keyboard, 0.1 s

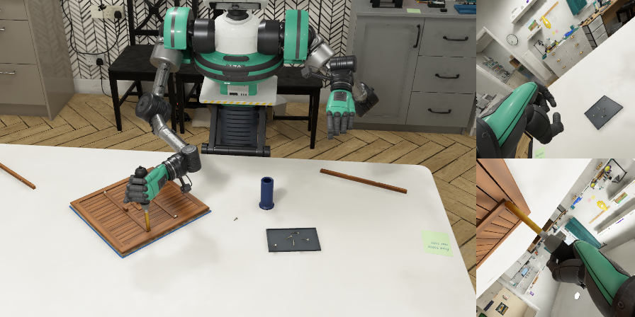R -329 867 1208, -100 5 -1, 2 15 -99, 0, tips 36 65 102, 20 37 69, 6 35 70, -9 30 67, -21 28 66. L 253 744 1278, -5 96 -27, 18 28 95, 4, tips 18 -33 106, 18 -61 108, 6 -44 74, -10 -40 66, -22 -39 59. Base. Camera 1027, 0 53 85, 100 0 0

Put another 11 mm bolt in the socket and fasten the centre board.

R> r4
